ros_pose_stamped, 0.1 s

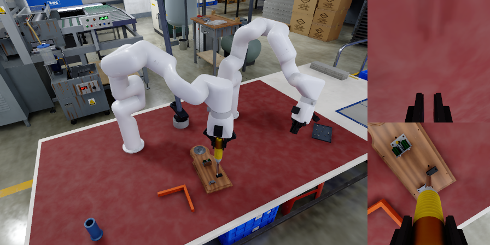R 485 -24 234, 0 -1 -100, 65 76 0, 34. L 440 492 82, 14 -41 -90, 92 -28 27, 10. Camera 1057 -404 858, -74 30 -60, 41 91 -6
right_pose: {position: {x: 0.4853, y: -0.0237, z: 0.2335}, orientation: {x: 0.349, y: 0.937, z: -0.003, w: 0.003}}
right_gripper: {position: 0.0336}
left_pose: {position: {x: 0.4399, y: 0.4916, z: 0.0816}, orientation: {x: 0.798, y: 0.561, z: -0.061, w: 0.213}}
left_gripper: {position: 0.0100}

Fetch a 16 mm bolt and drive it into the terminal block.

right_pose: {position: {x: 0.4852, y: -0.0235, z: 0.2348}, orientation: {x: 0.349, y: 0.937, z: -0.002, w: 0.003}}
right_gripper: {position: 0.0207}
left_pose: {position: {x: 0.4446, y: 0.5294, z: 0.0821}, orientation: {x: 0.685, y: 0.704, z: -0.065, w: 0.173}}
